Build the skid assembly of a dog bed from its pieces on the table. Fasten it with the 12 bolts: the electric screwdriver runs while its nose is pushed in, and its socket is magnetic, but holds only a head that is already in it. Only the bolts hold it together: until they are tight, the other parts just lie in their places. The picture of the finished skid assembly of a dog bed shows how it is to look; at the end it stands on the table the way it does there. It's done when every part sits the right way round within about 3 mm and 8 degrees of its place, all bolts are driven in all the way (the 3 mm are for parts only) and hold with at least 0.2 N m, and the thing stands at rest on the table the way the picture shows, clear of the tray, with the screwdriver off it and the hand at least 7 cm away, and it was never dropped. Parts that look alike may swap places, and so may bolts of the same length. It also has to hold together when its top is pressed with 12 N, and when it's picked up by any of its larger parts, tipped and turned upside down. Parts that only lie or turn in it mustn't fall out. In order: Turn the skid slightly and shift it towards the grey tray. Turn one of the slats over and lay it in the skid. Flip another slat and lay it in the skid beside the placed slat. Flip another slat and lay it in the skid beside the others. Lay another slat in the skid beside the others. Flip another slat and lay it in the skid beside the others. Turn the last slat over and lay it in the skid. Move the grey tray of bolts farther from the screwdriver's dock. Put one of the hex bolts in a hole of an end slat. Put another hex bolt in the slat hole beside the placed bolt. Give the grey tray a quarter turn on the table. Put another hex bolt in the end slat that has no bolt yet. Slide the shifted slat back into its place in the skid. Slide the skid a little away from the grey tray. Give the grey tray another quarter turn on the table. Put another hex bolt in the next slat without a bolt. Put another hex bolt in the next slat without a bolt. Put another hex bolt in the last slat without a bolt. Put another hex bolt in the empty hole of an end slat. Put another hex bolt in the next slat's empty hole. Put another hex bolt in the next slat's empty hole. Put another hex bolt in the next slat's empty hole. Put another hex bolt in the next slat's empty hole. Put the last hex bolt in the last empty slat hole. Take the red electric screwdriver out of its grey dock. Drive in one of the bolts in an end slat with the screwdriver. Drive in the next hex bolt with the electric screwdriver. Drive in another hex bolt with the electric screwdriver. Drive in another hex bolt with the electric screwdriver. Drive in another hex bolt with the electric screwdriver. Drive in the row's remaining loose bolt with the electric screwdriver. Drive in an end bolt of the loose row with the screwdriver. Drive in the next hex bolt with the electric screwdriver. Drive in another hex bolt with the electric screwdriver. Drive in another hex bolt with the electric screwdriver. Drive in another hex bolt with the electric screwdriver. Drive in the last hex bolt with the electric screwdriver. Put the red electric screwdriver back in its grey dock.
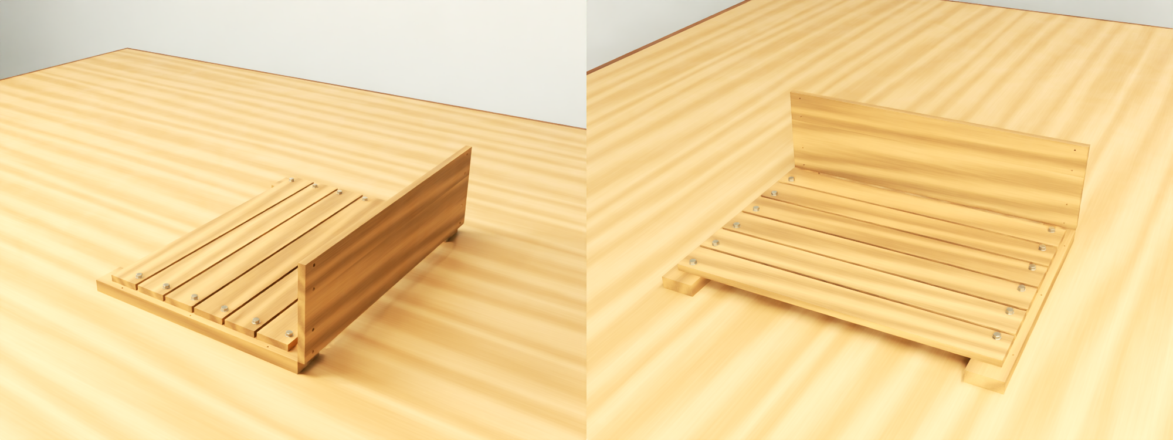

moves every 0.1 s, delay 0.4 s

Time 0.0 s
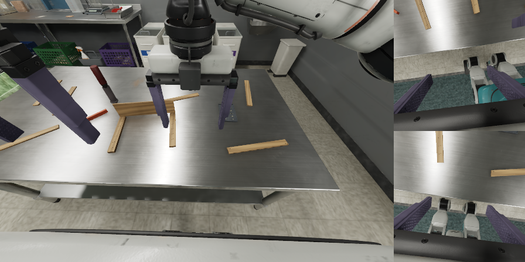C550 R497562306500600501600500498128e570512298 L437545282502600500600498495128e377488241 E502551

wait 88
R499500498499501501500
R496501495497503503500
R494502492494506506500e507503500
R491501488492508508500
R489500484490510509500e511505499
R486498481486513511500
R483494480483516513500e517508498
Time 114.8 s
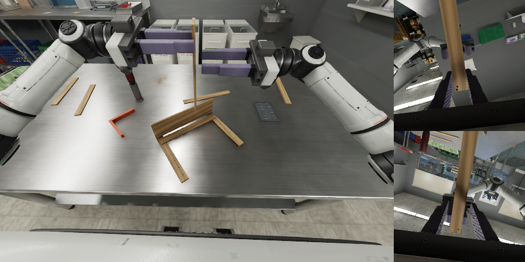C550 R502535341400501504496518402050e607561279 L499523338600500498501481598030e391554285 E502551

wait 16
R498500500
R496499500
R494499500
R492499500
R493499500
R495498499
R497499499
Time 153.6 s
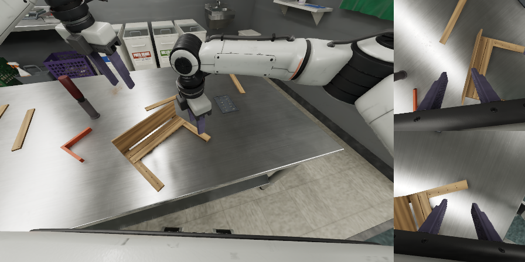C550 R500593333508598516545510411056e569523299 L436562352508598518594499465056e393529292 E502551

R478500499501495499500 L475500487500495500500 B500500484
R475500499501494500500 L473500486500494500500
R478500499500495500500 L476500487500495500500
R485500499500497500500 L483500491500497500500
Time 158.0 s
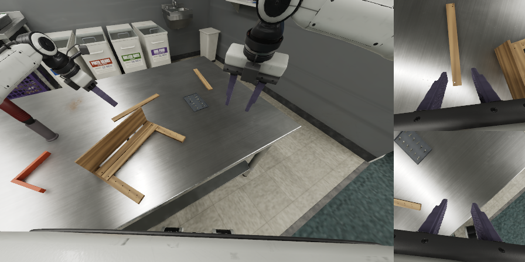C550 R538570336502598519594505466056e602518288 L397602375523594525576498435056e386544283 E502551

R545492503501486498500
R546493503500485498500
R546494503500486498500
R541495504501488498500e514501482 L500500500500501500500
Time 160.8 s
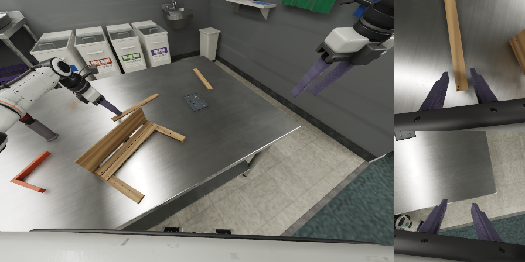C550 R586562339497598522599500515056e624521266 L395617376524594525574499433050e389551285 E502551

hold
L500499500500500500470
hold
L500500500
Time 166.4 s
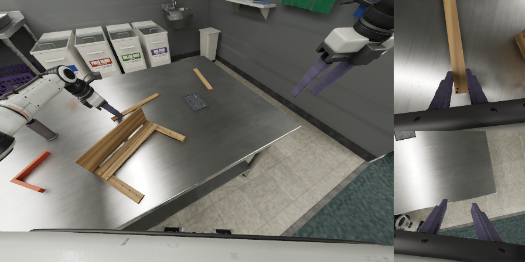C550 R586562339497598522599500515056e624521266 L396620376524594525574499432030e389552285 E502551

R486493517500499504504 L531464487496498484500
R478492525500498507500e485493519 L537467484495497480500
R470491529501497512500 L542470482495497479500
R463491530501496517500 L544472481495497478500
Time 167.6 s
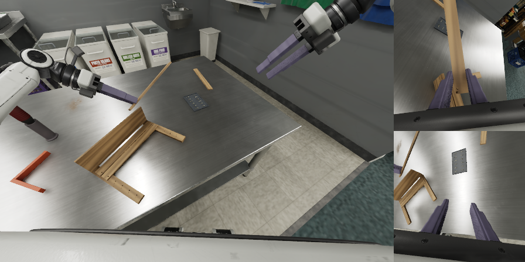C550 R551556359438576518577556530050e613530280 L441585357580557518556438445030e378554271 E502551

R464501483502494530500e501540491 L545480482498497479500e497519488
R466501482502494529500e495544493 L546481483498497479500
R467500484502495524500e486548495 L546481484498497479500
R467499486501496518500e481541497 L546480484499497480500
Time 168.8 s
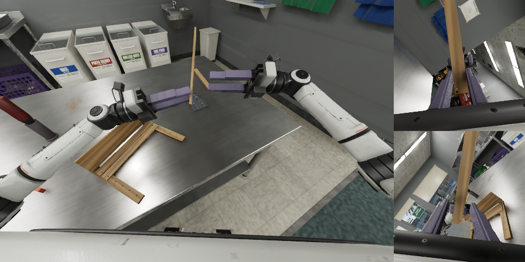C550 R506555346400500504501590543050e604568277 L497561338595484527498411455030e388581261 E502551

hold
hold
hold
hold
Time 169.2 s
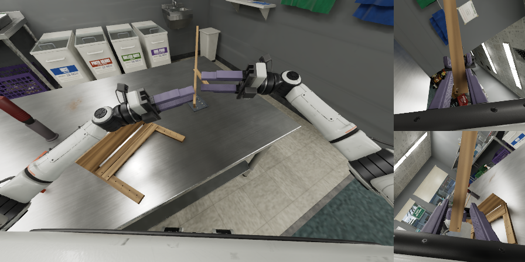C550 R502556346400499504501590543050e602569278 L499561337595484527497410456030e388582261 E502551

R499500500 L498500500 B500500505
R493500501500498500500 L493500500500498500500 B500500516
R484500500500496499500 L485500500500496500500 B500500531
R476499499500495499500 L478500499500495500500 B500500544
R473499499500495500500 L476500498501495500500 B500500555
R476500499500495500500 L479499498501496499500 B500500563
R480500499500496500500 L482499498500496499500 B500500568
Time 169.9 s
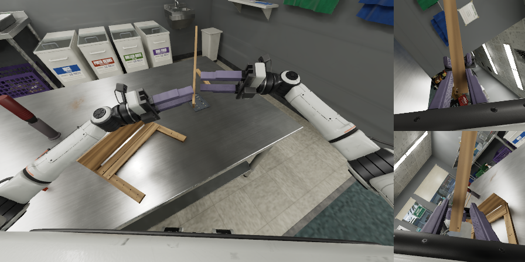C550 R500556347400499502500590543050e598568282 L496561337594484530499410456030e385581256 E502551

R485500499500498500500 L487500498500497500500 B500500570
R491500499500499500500 L492500499500498500500 B500500570
B500500566
R504500500 L504500500500501500500 B500500558
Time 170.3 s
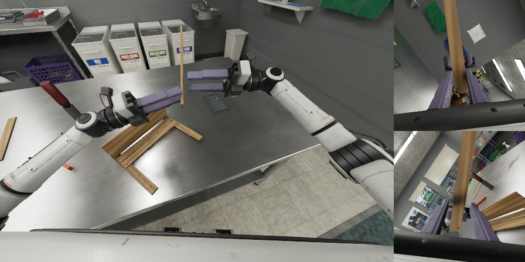C550 R490555346400500494497590543050e589568289 L487561337592483536501411455030e381580247 E502551

R511500501500502500500e511498496 L510500501500502500500 B500500548
R517500502500504500500 L516500502500503500500 B500500537
R522500501500505500500 L520499502501504500500 B500500524
R525500501500505500500 L523500502500506500500
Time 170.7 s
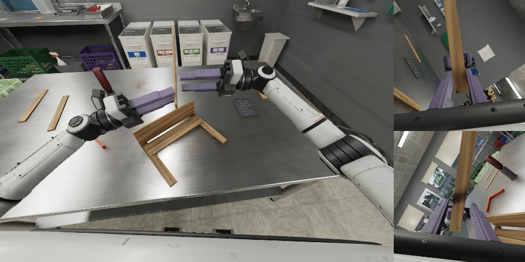C550 R487556346400500492496590543050e588568289 L484561337591484539503410456030e380580247 E502551

R526500501500505500500 L524500501500506500500
R522500500500505500500 L520500500500504500500
R513500499 L512500500500502500500e504498510
hold
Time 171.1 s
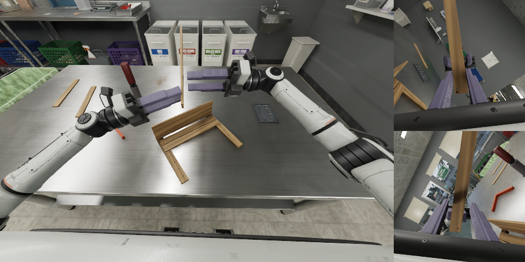C550 R495555346400500498499590543050e597568282 L491560337593483533500411455030e386582256 E502551

hold
R500500500 L500500500
hold
hold
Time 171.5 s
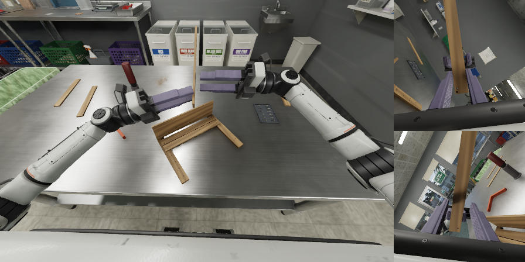C550 R502555346400500504502590543050e602568279 L498560337595483528497411455030e388582261 E502551

R500500500500501500500
R500500500500500500500
hold
hold
hold
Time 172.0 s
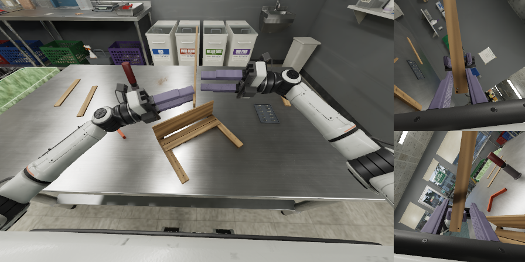C550 R502555347400500504502590543050e602568279 L498560337595483528498411455030e388582261 E502551

hold
hold
hold
hold
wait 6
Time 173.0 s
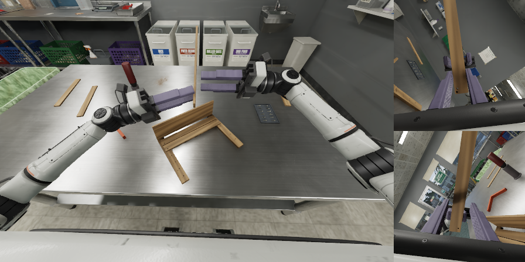C550 R502555347400500504502590543050e602568279 L498560337595483528497411455030e388582261 E502551

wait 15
R499500500
R498500500
R496500500
R494499501
R493499501
R493499501
R494499500
R495499500
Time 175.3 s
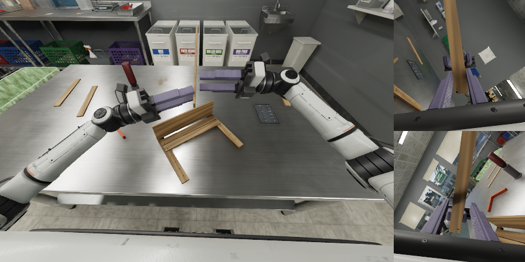C550 R501555347400500503501590543050e601568279 L498560337595483528497411455030e388582261 E502551

hold
R499500500
R500500500500500500475
hold
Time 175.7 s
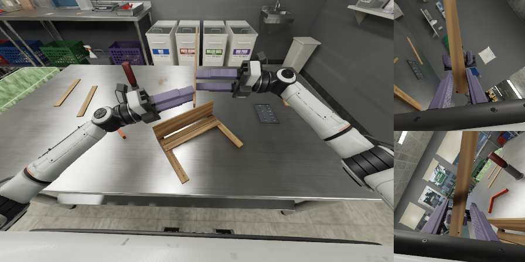C550 R498555347400500503502590543050e600569280 L498560337595483528497411455030e388582261 E502551

hold
hold
hold
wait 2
R500500500500500500494
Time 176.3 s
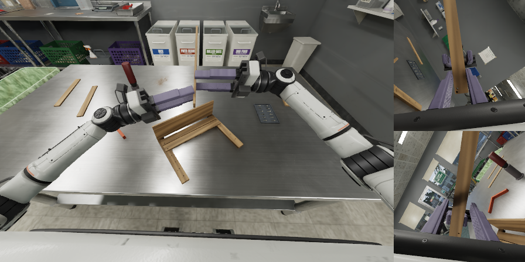C550 R498555347400500503502590543031e600569280 L498560337595483528497411455030e388582261 E502551

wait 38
L500500500500500500516
hold
hold
hold
hold
hold
L500500500500500500510
L497501499
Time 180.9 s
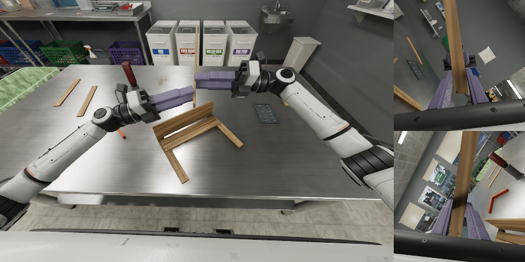C550 R498555347400500504502590543030e600569280 L498560337595483528497411455046e388582261 E502551

L493501498
R501501499500498498500 L485501496500499501500
R503503498500495495500 L475500495500499502500
R505507495501490491500 L466498497500498505500
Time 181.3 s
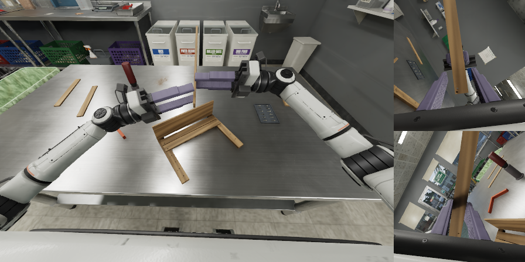C550 R498555347400500504502590543030e600569280 L498561337595483528497411455056e388582260 E502551

R507511492503485486500 L460497501499496509500
R509514491505482481500 L456498506499494512500e469462484
R510517490506479479500 L453501511499492513500
R511519490507478478500 L452503514499492514500
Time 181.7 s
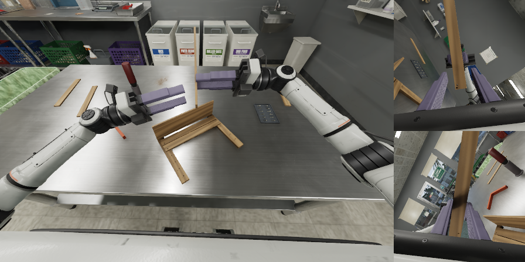C550 R499556346400508495505590543030e598565284 L487560336594487530502410455056e381578254 E502551

R511519490509478479500 L451506515498492515500
R511520491512477480500 L451507516498492515500e485463489
R511521492513477481500 L451509517499492514500
R511521493515478482500 L451510517499492514500
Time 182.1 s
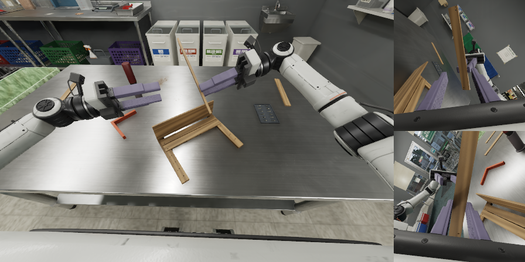C550 R504564341413538468516583554030e587550295 L466561340591507541525412459056e369561247 E502551

R510522495516478483500 L451509517499492514500
R510523496517477485500e486485503 L451510516498492514500
R510523498519477487500 L451513516498492514500e498487498
R510523499520478489500 L452513517499492514500
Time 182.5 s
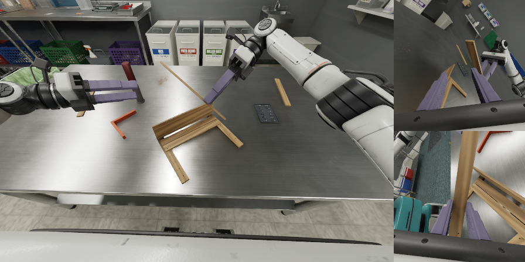C550 R510573338442567453515565574030e573538301 L444565347582527551548420465056e364547243 E502551

R509524500520478490500 L452512517499492515500
R507527501521478492500 L451515516498491514500
R506527503521478495500 L450515517499491514500
R505530504521478497500 L451515516499492514500
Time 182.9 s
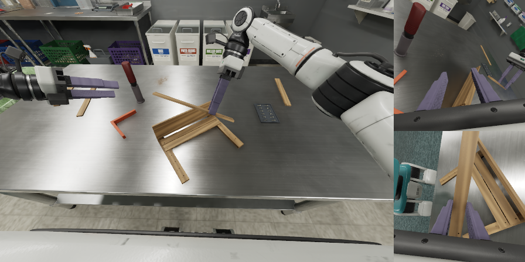C550 R515583337474588461497539592030e570533301 L422570355567544559568432473056e363543242 E502551

R502534505521479498500 L451515516499491514500
R499536506518482499500 L451516516499491514500
R498536507514485501500 L452517516499492514500
R497530506509490501500 L452517516499492514500
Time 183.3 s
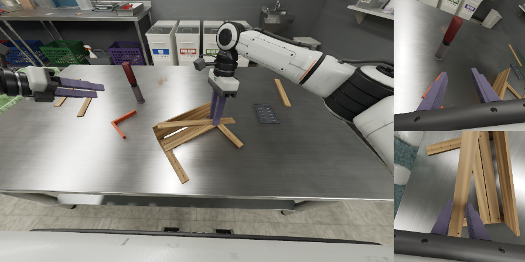C550 R518596339493599487467510594030e578536300 L400576362549558565584448484056e364544244 E502551

R498521504505496501500 L452518516500491514500
R498512502 L453520515500491514500
L454521515499491514500
R500500501500500500500 L456523515500492514500
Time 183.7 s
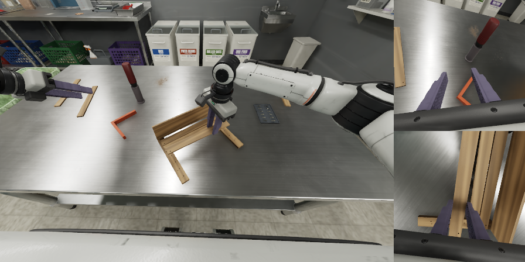C550 R517611342494600508446490584030e584542297 L378584369527567569594466496056e366547249 E502551

L458526514500492513500
L463529512500493511500
L471530510500495509500
L481526507500497506500
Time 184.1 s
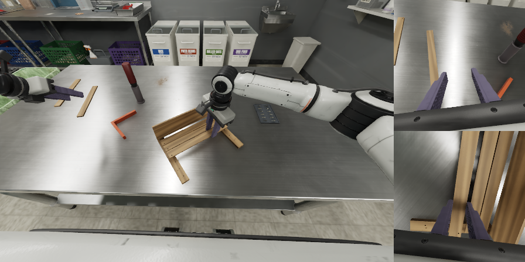C550 R516614343494599510445488583030e584544297 L357593376504571571599486508056e369551256 E502551

L489519504501498503500
L495511502
L498504501
hold
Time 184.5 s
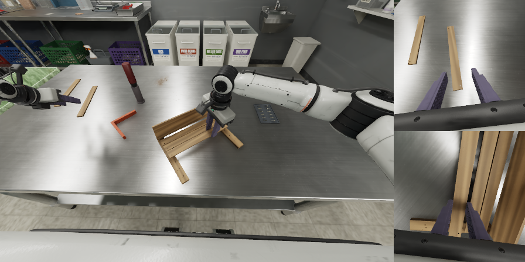C550 R516614343494599510445488583030e584544297 L344606380490571570599499516056e373555262 E502551

hold
hold
hold
hold
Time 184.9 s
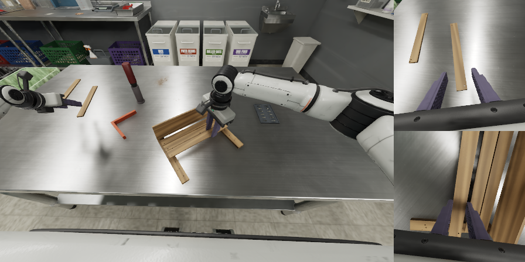C550 R516614343494599510445488583030e584544297 L342608380488570570599500517056e374557262 E502551

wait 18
R500501500
R499502502
R497504505
R496507506499500500500
R497508505
R499506503
R499503502
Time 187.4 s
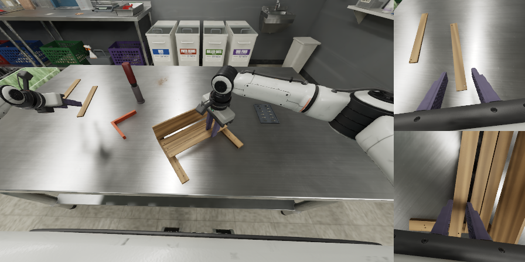C550 R516615344494599510445489583030e583544297 L342608380488570570599500517056e373557262 E502551

hold
R500500500
hold
hold
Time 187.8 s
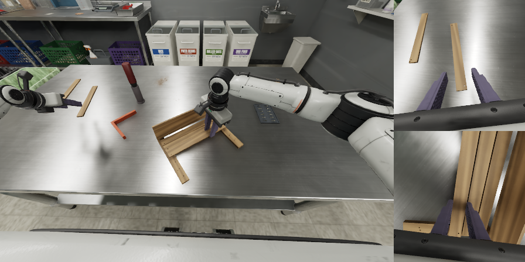C550 R515618346494599509445489583030e581546298 L342608380488570570599500517056e373557262 E502551

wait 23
R500501500
hold
R500502500
R500503500
R500503499
hold
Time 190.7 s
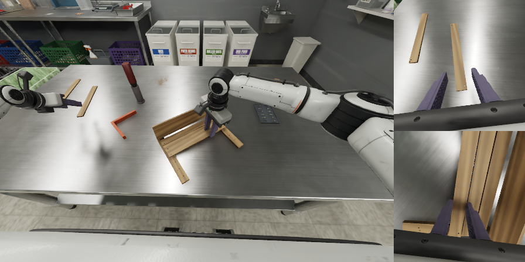C550 R515618346494599509445489583030e581546298 L342608380488570570599500517056e373557262 E502551

hold
R500501500500500500515
R500501500500500500509
hold
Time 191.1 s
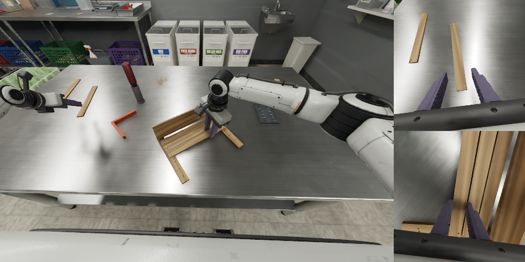C550 R515619345494599509445489583030e581546298 L342608380488570570599500517056e373557262 E502551

hold
R500500500
hold
R500498500
R501492499
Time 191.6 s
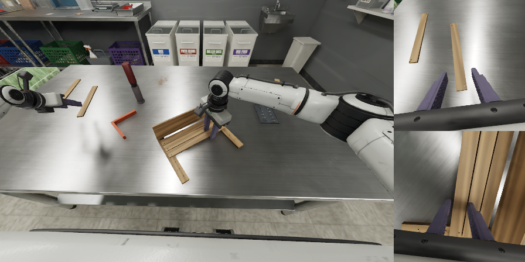C550 R515619345494599509445489583039e581547298 L342608380488570570599500517056e374557262 E502551

R502483497499500501517
R502473495498499502500
R501465495498499504500
R501462494496499505500
R500463494495499506500e508484499
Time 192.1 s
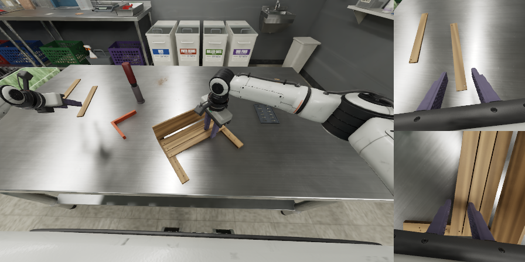C550 R515615345493599508446489583039e582545298 L342608380488570570599500517056e374557262 E502551

R500471495496499505500 Le499496500
R500479496497500504500
R500489498
hold
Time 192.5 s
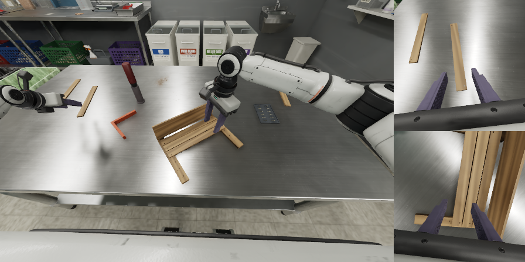C550 R516599342486599503445489583056e586539297 L342608380488570570599500517056e373557262 E502551

hold
hold
hold
hold
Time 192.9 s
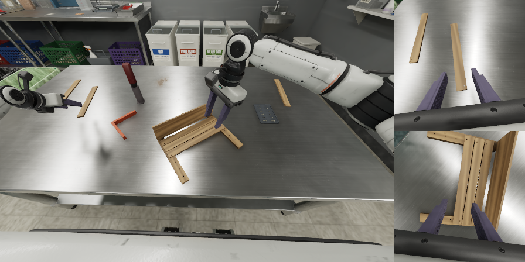C550 R516594341482598501445489583056e587537297 L342609380488570570599500517056e373556262 E502551

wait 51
L500503501500500500494
L499508501
L499515502
L499521503
L499523503500499500500
L499520502
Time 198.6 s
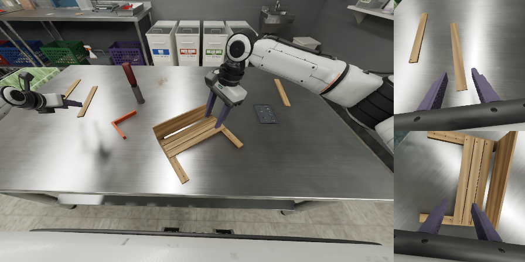C550 R516594341482598501445489583056e587537297 L342611381488570570599500517050e374557263 E502551

L500515501
L500509500
L500504500
hold
